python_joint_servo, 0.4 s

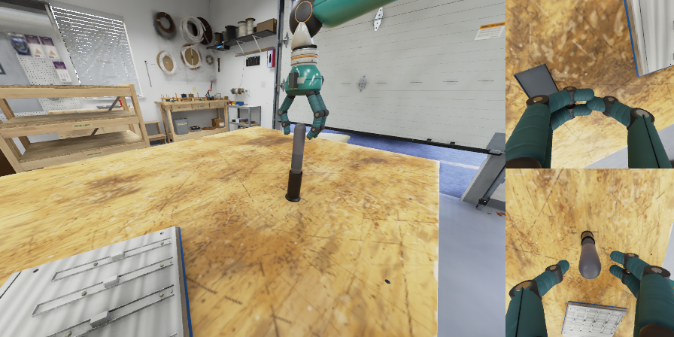R joints 95 96 -97 99 -75 78 21, 402 -467 213, -6 0 -100, -100 4 6, 60, tips 0 -39 146, 12 38 147, -12 38 147. L joints 52 74 -47 113 -100 88 -85, 404 315 127, 0 0 -100, -68 -73 0, 0, tips 0 4 129, 12 -2 129, -12 -4 130. Torso joints 482. Base. Head -45 25. Camera 173 -65 310, 64 -64 -42, -71 -71 0
right.servo_j([1.659, 1.683, -1.690, 1.726, -1.307, 1.359, 0.368])
right.gripper.move(0.060)
right.move_thumb(0.000, -0.039, 0.146)
right.move_index(0.012, 0.038, 0.147)
right.move_middle(-0.012, 0.038, 0.147)
left.servo_j([0.903, 1.291, -0.815, 1.971, -1.738, 1.534, -1.477])
left.gripper.move(0.000)
left.move_thumb(0.000, 0.004, 0.129)
left.move_index(0.012, -0.002, 0.129)
left.move_middle(-0.012, -0.004, 0.130)
torso.move(0.482)
base.move(0.000, 0.000, 0.000)
head.move(-0.785, 0.437)

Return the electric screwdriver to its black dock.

right.servo_j([1.745, 1.701, -1.613, 1.699, -1.275, 1.531, 0.369])
right.gripper.move(0.064)
right.move_thumb(0.000, -0.041, 0.146)
right.move_index(0.012, 0.040, 0.147)
right.move_middle(-0.012, 0.040, 0.147)
left.move_thumb(0.000, 0.003, 0.127)
left.move_middle(-0.012, -0.002, 0.129)
head.move(-0.782, 0.438)
